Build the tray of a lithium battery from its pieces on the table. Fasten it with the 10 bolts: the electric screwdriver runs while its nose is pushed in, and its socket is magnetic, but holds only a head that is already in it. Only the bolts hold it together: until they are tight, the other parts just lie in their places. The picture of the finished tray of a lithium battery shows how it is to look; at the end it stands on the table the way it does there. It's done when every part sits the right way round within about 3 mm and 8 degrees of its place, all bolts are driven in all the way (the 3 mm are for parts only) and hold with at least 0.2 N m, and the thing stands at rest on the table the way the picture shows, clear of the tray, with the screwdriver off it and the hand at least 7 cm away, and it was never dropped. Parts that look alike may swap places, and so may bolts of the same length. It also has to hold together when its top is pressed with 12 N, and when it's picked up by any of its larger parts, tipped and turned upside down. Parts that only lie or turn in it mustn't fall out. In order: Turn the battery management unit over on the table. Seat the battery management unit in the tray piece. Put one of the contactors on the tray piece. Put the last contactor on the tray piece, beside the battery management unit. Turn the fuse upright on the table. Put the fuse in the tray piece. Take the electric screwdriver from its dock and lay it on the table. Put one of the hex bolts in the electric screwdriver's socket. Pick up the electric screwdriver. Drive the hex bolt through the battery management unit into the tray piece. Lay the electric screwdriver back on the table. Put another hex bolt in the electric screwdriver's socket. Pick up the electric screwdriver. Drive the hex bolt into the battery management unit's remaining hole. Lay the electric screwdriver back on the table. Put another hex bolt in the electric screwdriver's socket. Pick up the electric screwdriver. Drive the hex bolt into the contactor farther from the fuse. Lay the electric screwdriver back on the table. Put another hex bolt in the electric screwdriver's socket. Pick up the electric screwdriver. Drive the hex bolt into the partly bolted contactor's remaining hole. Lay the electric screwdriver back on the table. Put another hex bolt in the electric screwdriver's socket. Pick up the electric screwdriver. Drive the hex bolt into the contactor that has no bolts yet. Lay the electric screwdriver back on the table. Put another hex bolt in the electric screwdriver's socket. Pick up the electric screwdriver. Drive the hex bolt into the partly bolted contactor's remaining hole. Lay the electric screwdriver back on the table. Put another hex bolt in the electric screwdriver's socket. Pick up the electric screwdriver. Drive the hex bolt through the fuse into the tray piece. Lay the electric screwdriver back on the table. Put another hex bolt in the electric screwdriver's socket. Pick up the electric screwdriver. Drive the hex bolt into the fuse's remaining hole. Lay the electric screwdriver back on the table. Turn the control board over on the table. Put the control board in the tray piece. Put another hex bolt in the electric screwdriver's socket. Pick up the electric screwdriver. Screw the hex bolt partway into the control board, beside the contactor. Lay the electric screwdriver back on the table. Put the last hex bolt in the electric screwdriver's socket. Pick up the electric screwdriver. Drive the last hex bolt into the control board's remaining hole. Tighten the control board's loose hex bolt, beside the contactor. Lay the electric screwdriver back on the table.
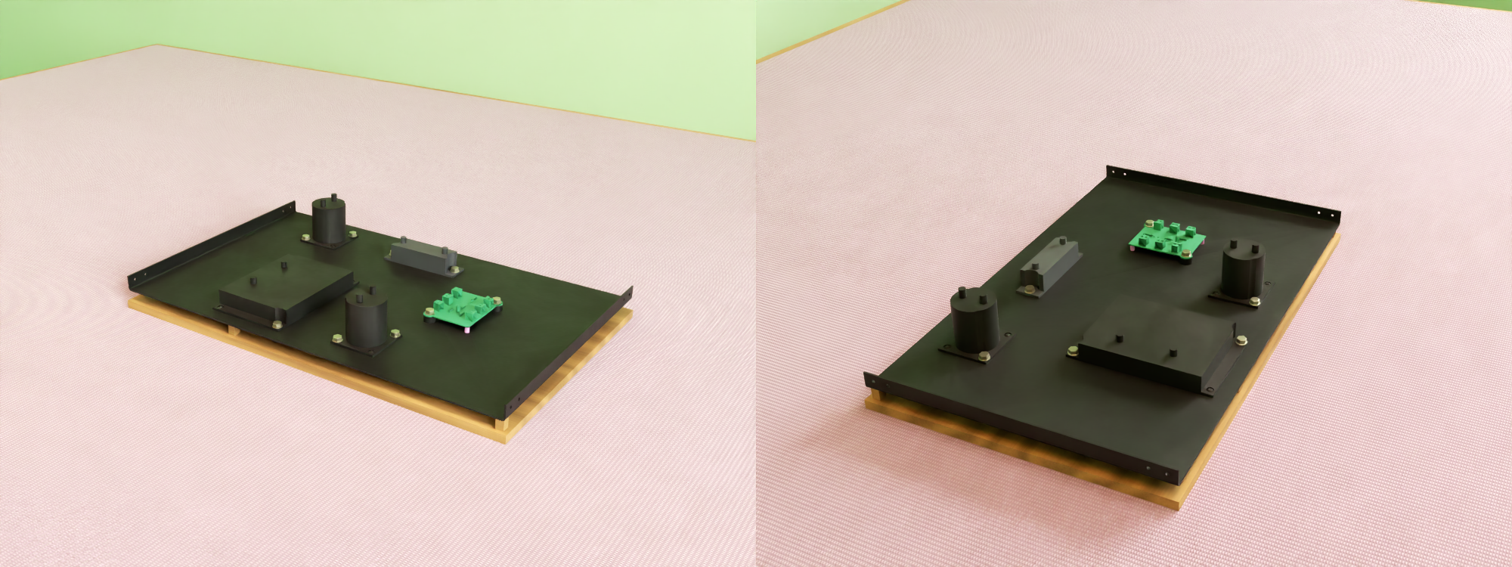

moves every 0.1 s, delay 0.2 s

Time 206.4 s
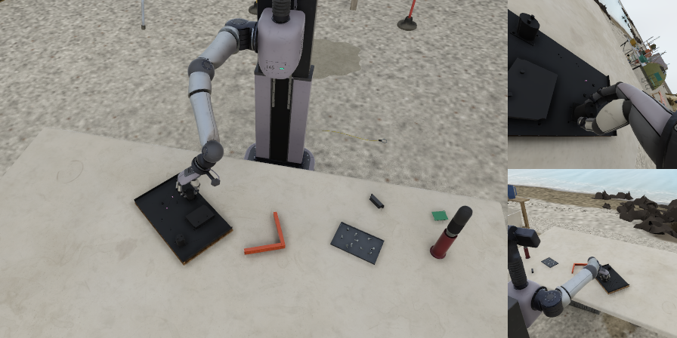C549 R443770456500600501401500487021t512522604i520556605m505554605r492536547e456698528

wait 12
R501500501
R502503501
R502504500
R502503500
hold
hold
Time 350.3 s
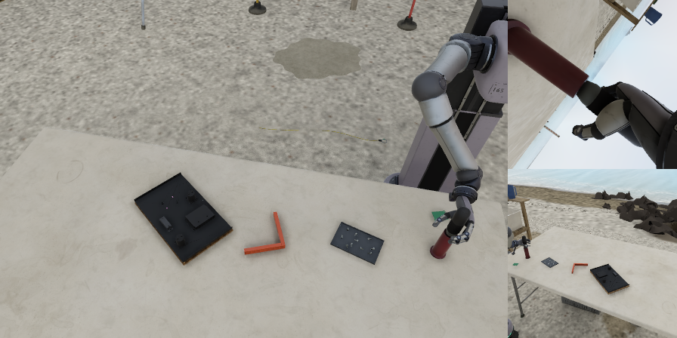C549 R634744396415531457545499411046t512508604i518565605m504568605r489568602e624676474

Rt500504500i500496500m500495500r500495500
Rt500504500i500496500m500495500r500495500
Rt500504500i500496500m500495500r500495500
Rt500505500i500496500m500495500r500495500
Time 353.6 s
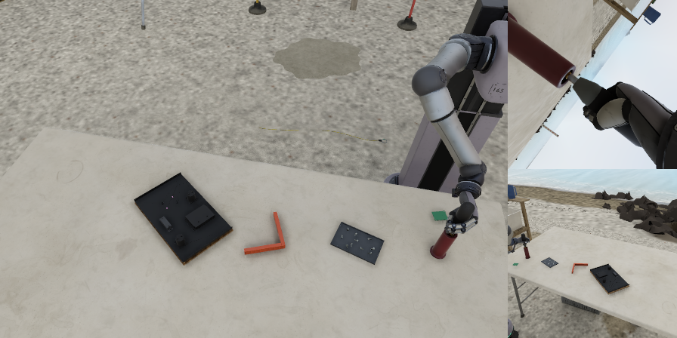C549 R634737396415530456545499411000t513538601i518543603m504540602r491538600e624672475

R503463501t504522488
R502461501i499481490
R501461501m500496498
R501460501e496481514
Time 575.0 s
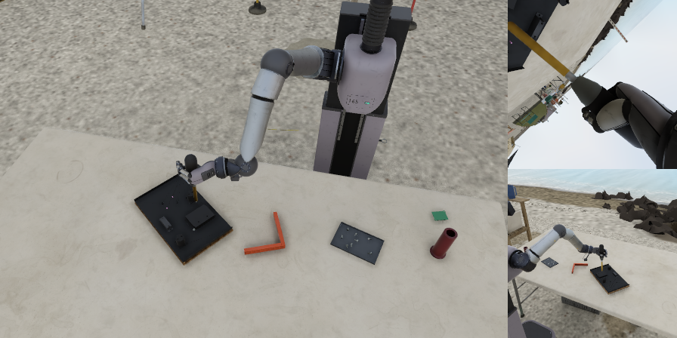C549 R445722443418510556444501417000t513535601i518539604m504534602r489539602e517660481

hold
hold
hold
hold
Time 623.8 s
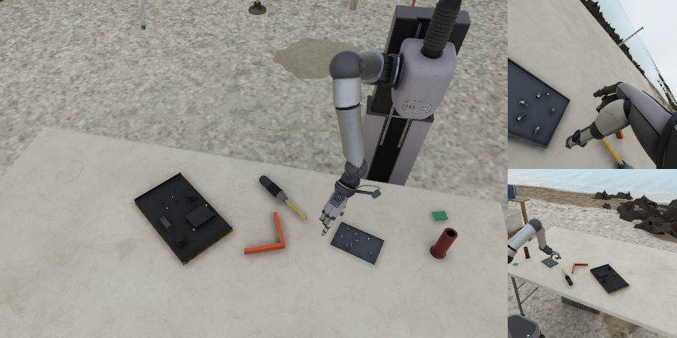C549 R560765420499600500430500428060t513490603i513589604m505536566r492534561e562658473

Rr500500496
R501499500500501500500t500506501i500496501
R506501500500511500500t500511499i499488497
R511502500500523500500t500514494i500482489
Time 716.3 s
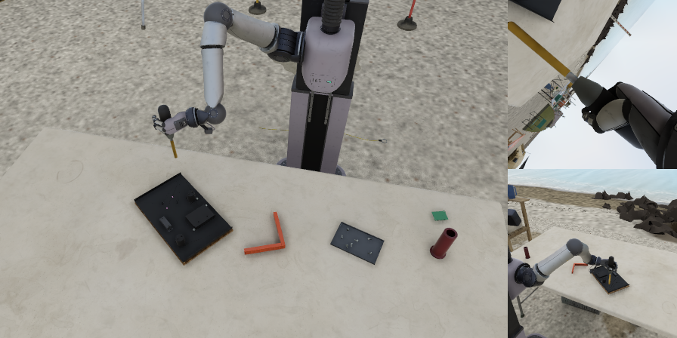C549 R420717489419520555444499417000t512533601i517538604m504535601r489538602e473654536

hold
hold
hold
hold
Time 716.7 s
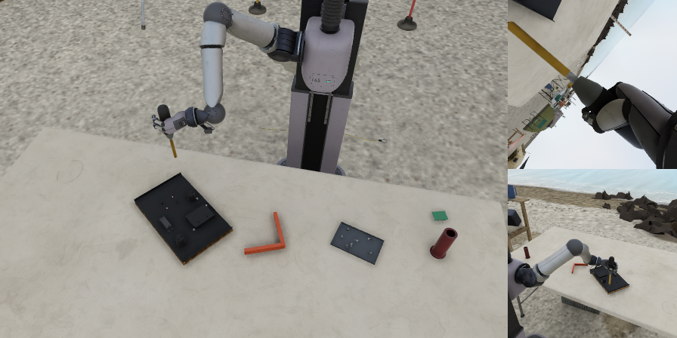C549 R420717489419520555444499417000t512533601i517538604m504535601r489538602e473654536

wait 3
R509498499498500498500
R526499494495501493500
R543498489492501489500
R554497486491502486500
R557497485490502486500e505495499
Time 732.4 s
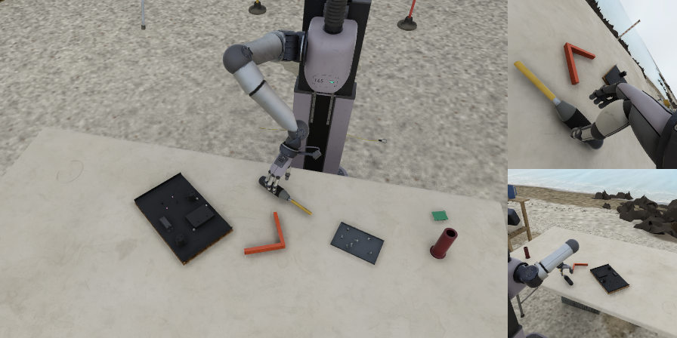C549 R524765458499600501431500428061t512503604i518576605m503576605r490576602e494671502

B517557500
B518560501
B519561501
B519561501
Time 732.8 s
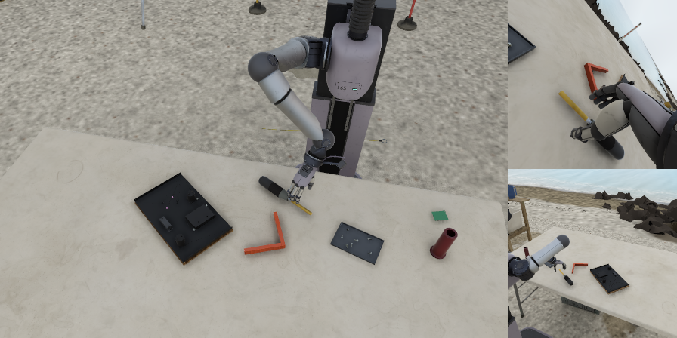C549 R545765446499600501431500428061t512503604i518576605m503576605r490576602e516671489

B518559501
B516555501
B514548500
B512540500
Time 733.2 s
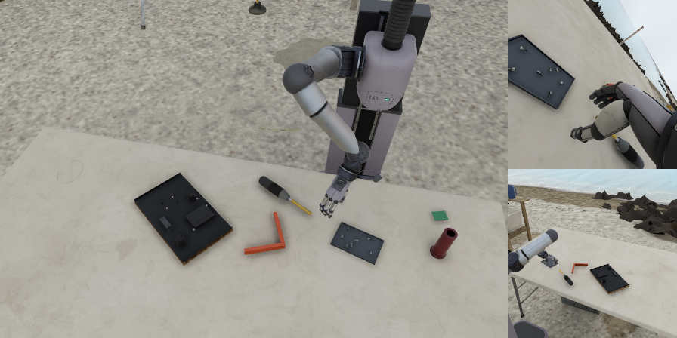C549 R570765432499600501431500428061t512503604i518576605m503576605r490576602e540671475

B510530501
B506520501
B503509500
hold
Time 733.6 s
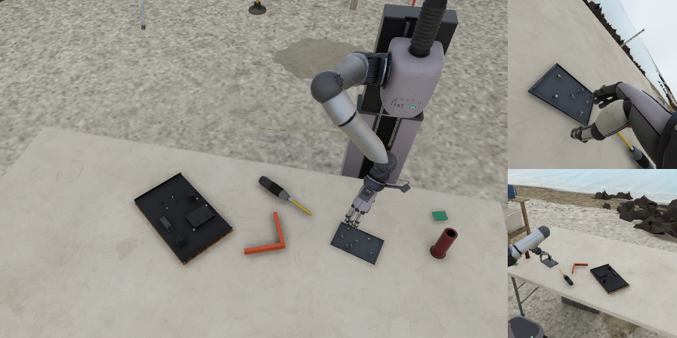C549 R585765423499600501431500428061t512503604i518576605m503576605r490576602e553671468

hold
hold
hold
hold
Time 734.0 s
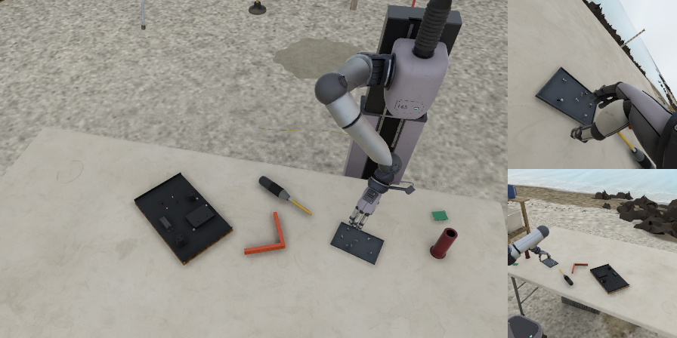C549 R585765423499600501431500428061t512503604i518576605m503576605r490576602e553671467

hold
hold
hold
hold
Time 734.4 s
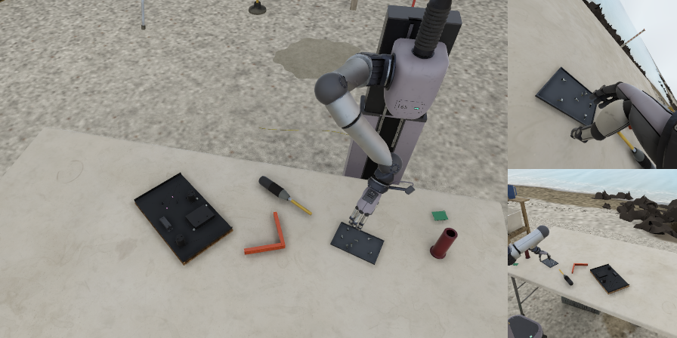C549 R586765423499600501431500428061t512503604i518576605m503576605r490576602e553671467

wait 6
R501498500
Re498504505
Re497506508
Re496509510
R501499501e497509510
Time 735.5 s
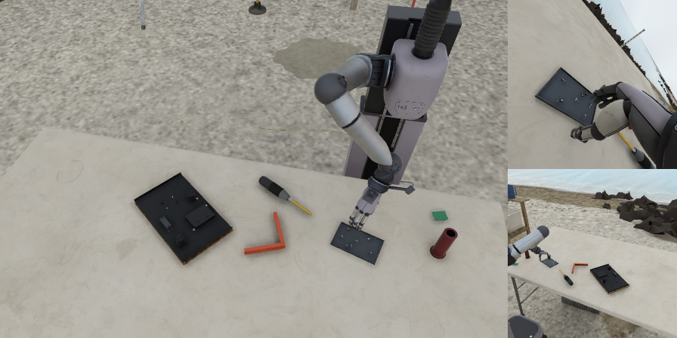C549 R586765423499600501431500428061t512503604i518576605m503576605r490576602e553672469

Re497509509
Re497509509
R501500500
hold
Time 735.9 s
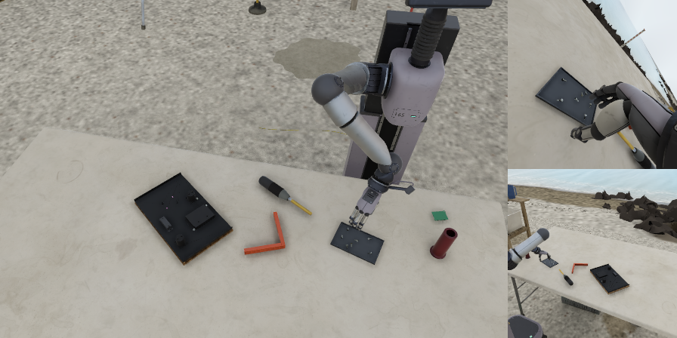C549 R586765423499600501431500428061t512503604i518576605m503576605r490576602e551676472

hold
hold
hold
hold
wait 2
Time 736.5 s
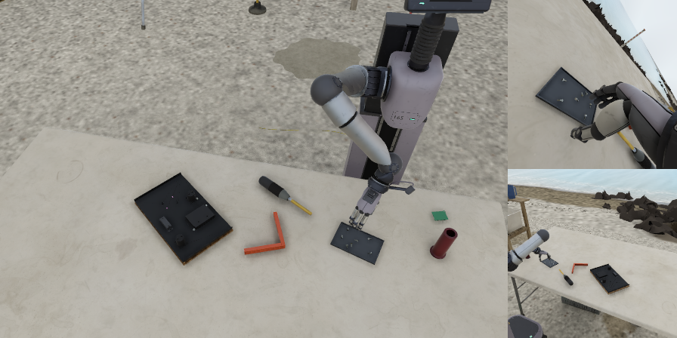C549 R586765423499600501431500428061t512503604i518576605m503576605r490576602e551676472

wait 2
Rt500499500i499501500m500497500
Rt500496500i498505500m500486495r500492499
Rt500491500i496510500m501466479r500471488
Rt501489499i496511498m501465464r501460468
Rt500491499i498508499m499477465r502468458
Rm500492478r502486469
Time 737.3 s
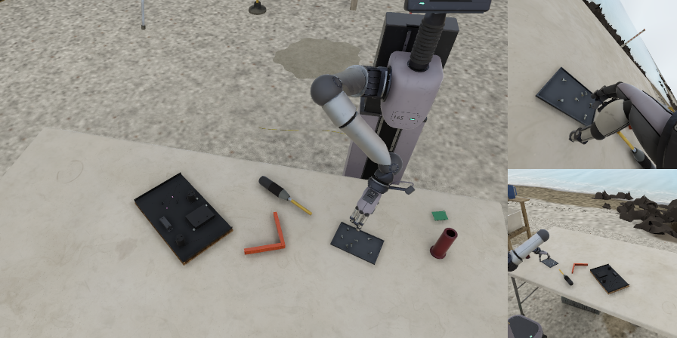C549 R586765423499600501431500428058t512497605i516583606m506551593r489556596e551676472

Ri498502499m501498494
Rm501500497r501499494
Ri499500500r500500496
hold
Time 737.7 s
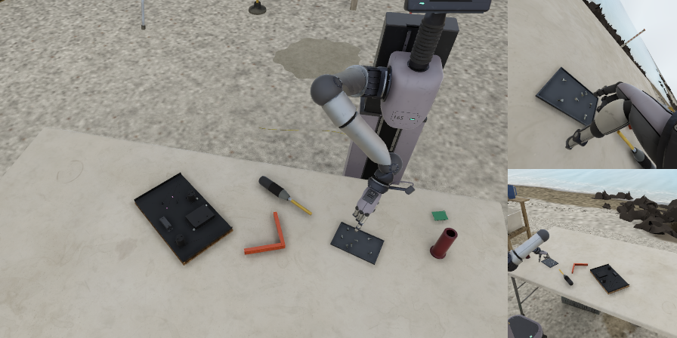C549 R586765423499600501431500428060t512490603i513589604m505537565r492533559e551676472

R500499500500503500500t501504501i500494501
R500500498500516500500t501509500i500485494
R499501496500530500500t500512495i500484489
R499502495500539500500t500513488i500487487
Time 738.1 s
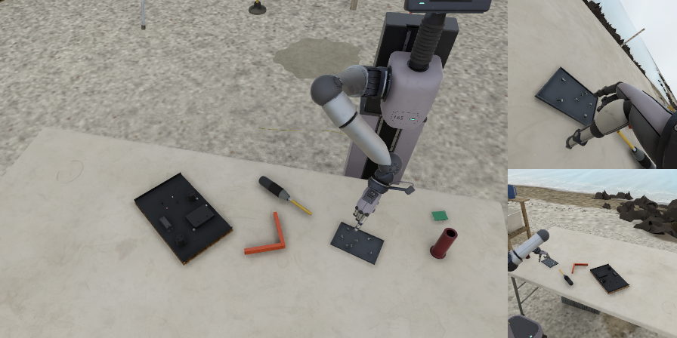C549 R585765423500600501427500432053t513494604i513581604m505537563r492534556e552677472

R499502495500542501500t500511487i501490492
R498502495500543501500t501511491i501490497
R498502495500543500500t501511496i501489500
R498502495500543500500t501511498i501488500
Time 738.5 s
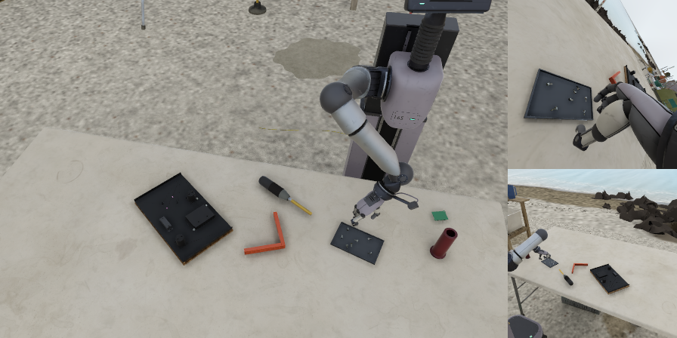C549 R585766421500600501404500473029t513509592i514565591m505537563r492534556e559680465

R499502496500543500500t501511499i501489500
R499501496500543500500i501495500
R498501495500543500500t500505500i500496500
R498501495500543500500t500506500i500498500
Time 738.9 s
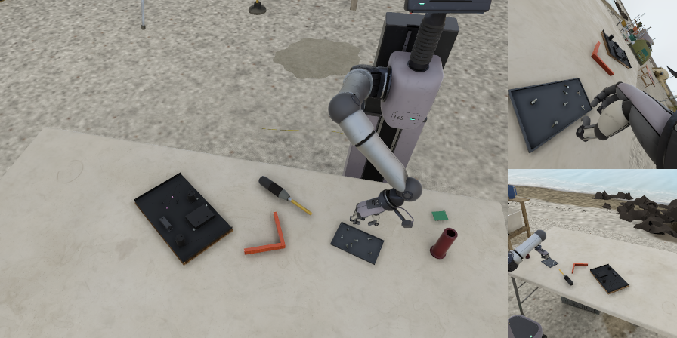C549 R585767419500600501403500525010t514522590i515552592m505537563r492534556e565685460

R498502495500543500500t500498500i501496499m500500499r500500499
R498502496500543500500t500505497i502490495m500500497r500500498
R498502496500543500500t501513493i503484490r500500497
R498502496501543500500t502518491i503484489m500500497
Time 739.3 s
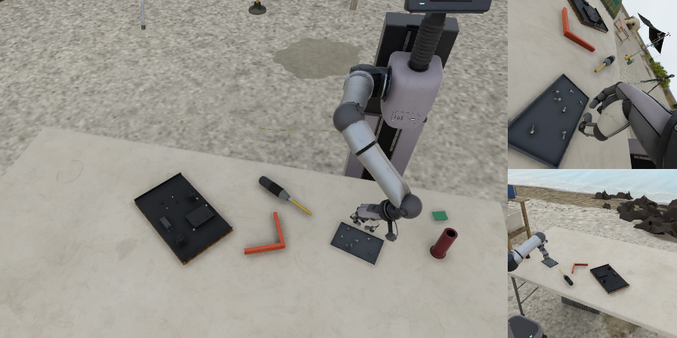C549 R585767416501600501429500570005t514525590i516548591m505537562r492534555e568691457

R498502496501543500500t502512494i502492495m500500497r500500498
R498502495500543500500t500497503i498509505m500500503r500500502
R498502495500543501500m500500502
R498501495500543500500t500496503
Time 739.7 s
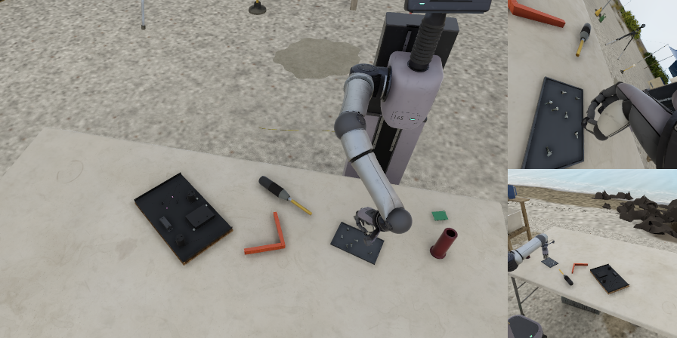C549 R584768414501600501473499596000t515533587i517542588m505537559r492534553e569698456

R498502496500543500500m500500501
R498502496500543500500
R498501496500540500500
R499500497500527500500
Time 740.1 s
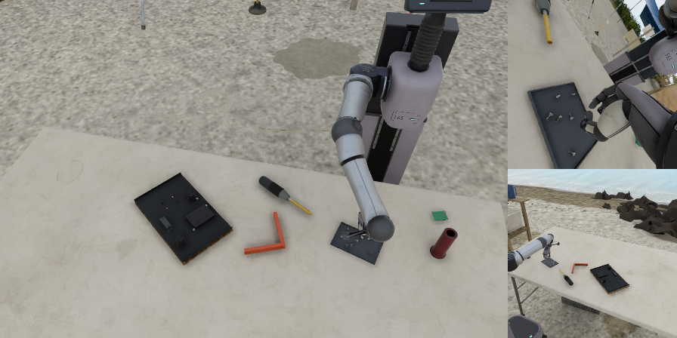C549 R583769411502600501524499597002t515529590i515550592m505537562r492534555e566703456

hold
R501499500500504500500
hold
hold
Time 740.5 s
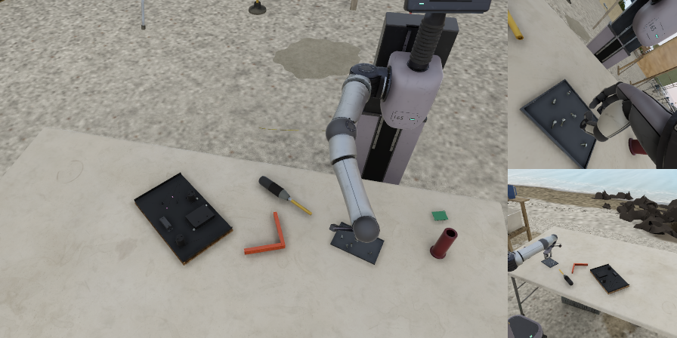C549 R582769410502600501547498588002t515529590i515550592m505537562r492534555e564704457

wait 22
R501502501
R501513500500502500500
R500523499500504500500
R500529500500504500500
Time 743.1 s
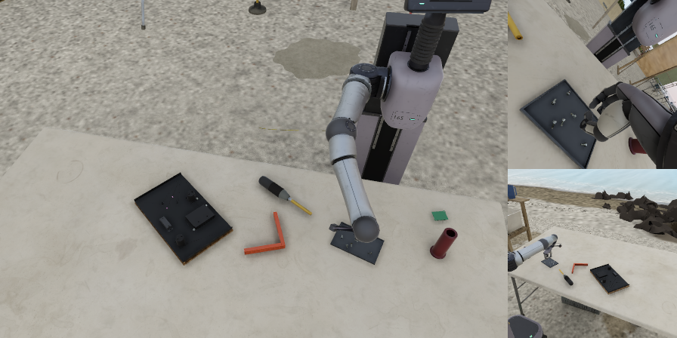C549 R582770410502600501547498588002t515529590i515550592m505537562r492534555e564704457

R500526500499504500500
R501517501
R501507501
hold
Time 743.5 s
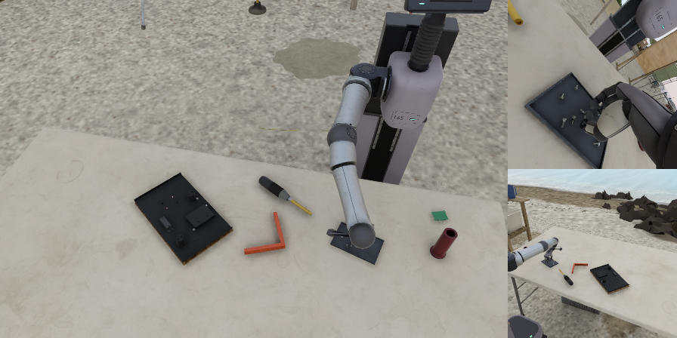C549 R582779410502600501551498586002t515529590i515550592m505537562r492534555e565710457

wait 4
R501500501
R501502501
R500504501
R500504501
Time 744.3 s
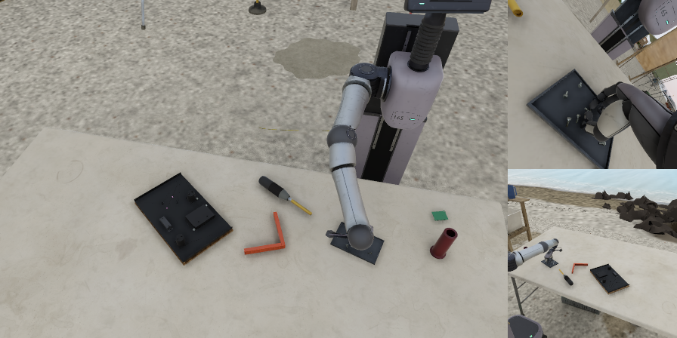C549 R582780410502600500551499586002t515529590i515550592m505537562r492534555e565711457

R501504502
R501505502
R501499500
Ri500502501
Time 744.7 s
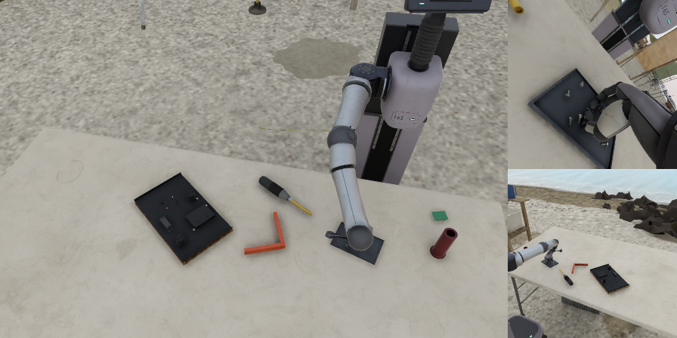C549 R582782410502600500551499586002t515529590i515549591m505537562r492534555e565711457

R500499500
Ri499502501
R501499501
hold
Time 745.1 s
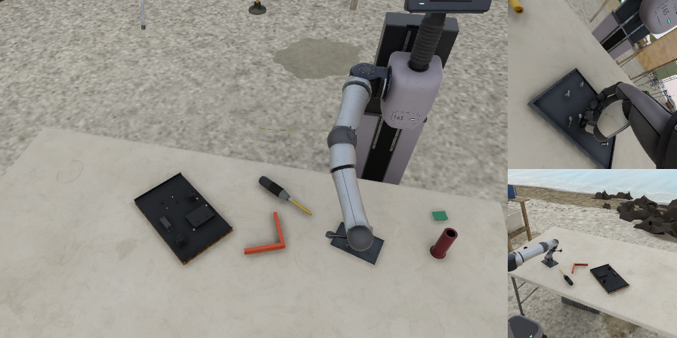C549 R582781410502600500551499586002t515529590i515550591m505537562r492534555e566711457

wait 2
R501500501
Rt500502500i500498501
Rt500502499i500498499
Rt501505498i501496498m500500498r500500498
Rt501506497i501494497m500500497
R500500501r500500497
Rt500504499m500500497
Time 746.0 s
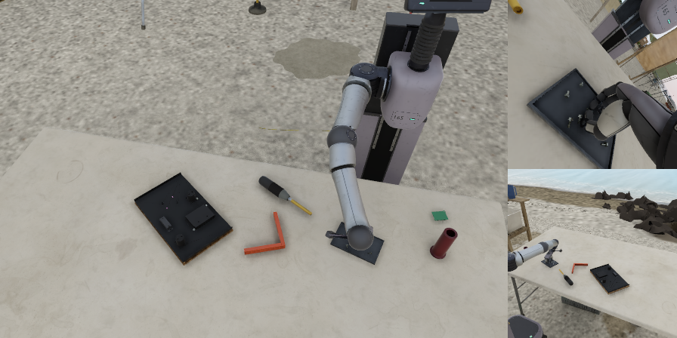C549 R582782410502600500551499586000t515532589i516548590m505537561r492534554e565711457

Rr500500498
Rt500504499i501497499m500500497r500500498
Ri501496499r500500498
Rm500500497r500500498
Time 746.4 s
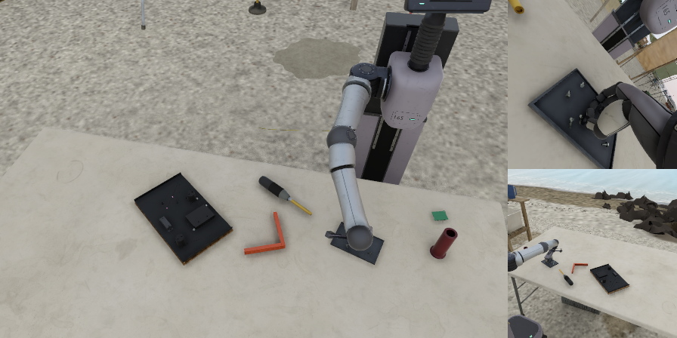C549 R581782410502600500551499586000t515534589i516546590m506537558r492534552e565711457

Rt500504498i500495498r500500498
Rt500505498m500500498r500501498
Rm500501498
Rr500501499
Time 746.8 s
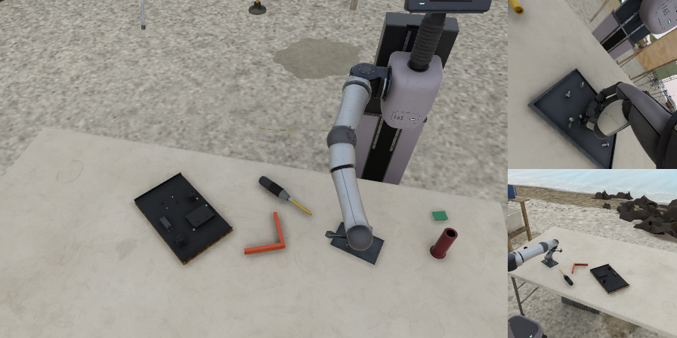C549 R581782410502600500551499586000t515534589i516545591m506537555r492534549e565711457

Rr500501499
hold
Rr500501499
hold
Rt501504498i501496498
R501499500t501503499i501497499
R501498500t501502499
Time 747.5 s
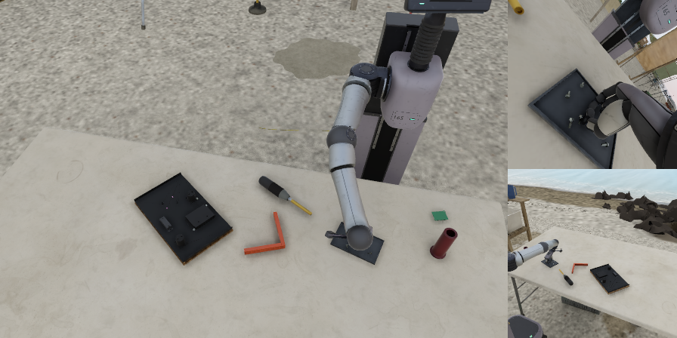C549 R581782410502600500551499586000t515534589i516545591m506538553r492536547e565711457

R501496500t500502499i500498499m500500501r500500501
R501493501m500499502
R501490501i500499499r500499502
R501486500t500501499m500499502r500499502
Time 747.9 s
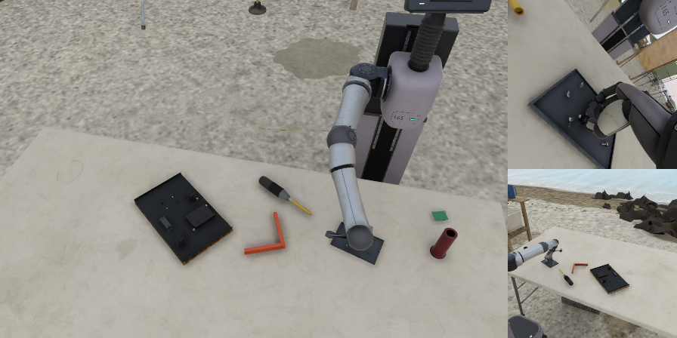C549 R582781410502600500551499586000t515534590i516545591m506538554r492536548e565710457

R501482500m500500502
R502480500r500500501
R501479500r500500501
R501479500m500500501
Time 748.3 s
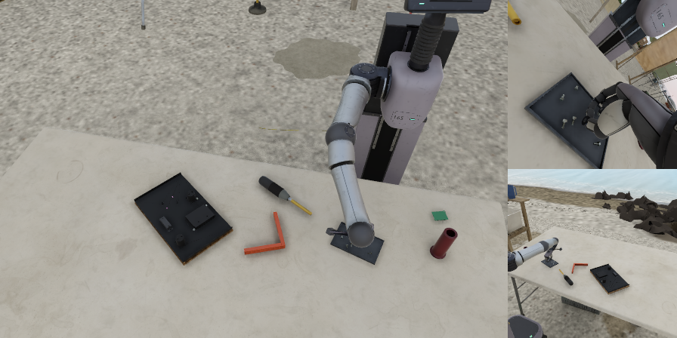C549 R582776410502600500551499586000t515534589i516545591m506537556r492535549e564707457

R501481500
R501485500r500500501
R501489501
hold
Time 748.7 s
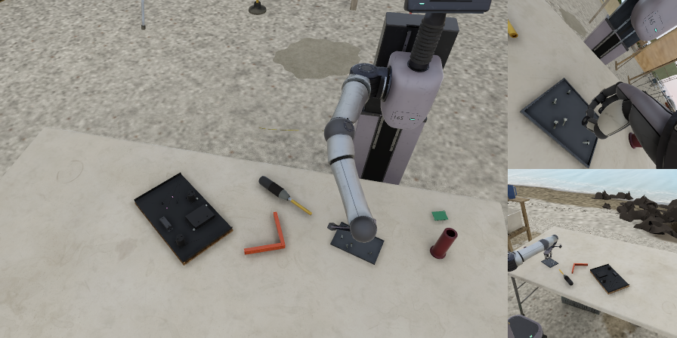C549 R582769410502600500551499586000t515534589i516545591m506537557r492535550e562703458

R500496501
hold
Rt501501500
hold
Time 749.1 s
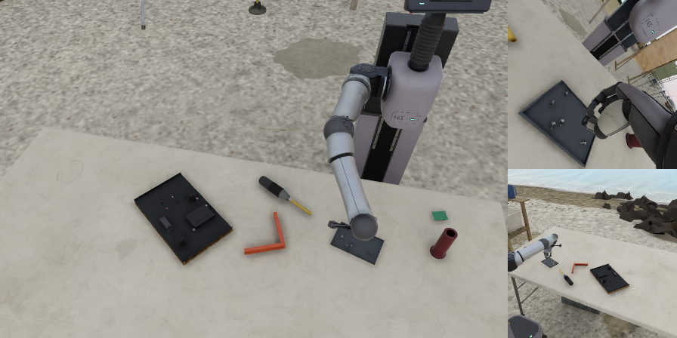C549 R582768410502600500551499586000t515534589i516545591m506537557r492535551e562703458

hold
hold
hold
hold
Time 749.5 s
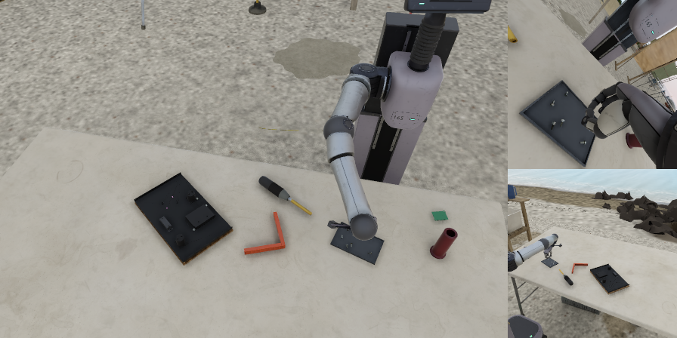C549 R581768410502600500551499586000t516534590i516545591m506537557r492535551e562703458

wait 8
Ri500499500
hold
hold
hold
